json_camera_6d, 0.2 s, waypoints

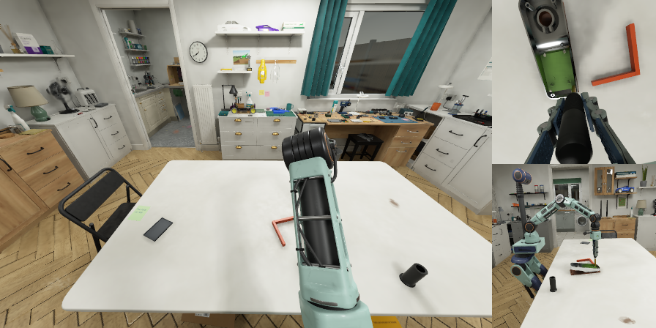R 315 172 811, -1 84 55, -96 14 -23, 30. Base. Head 1 33. Camera 725, 0 -84 -54
{"arm": {"position": [0.315, 0.172, 0.811], "rotation": [0.270, 0.528, -0.805, -0.963, 0.142, -0.230], "gripper": 0.030}, "base": [0.000, 0.000, 0.000], "head": [0.015, 0.574]}

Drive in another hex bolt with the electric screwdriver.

{"arm": {"position": [0.315, 0.176, 0.814], "rotation": [0.270, 0.529, -0.805, -0.963, 0.141, -0.231], "gripper": 0.015}, "base": [0.000, 0.000, 0.000], "head": [0.015, 0.573]}
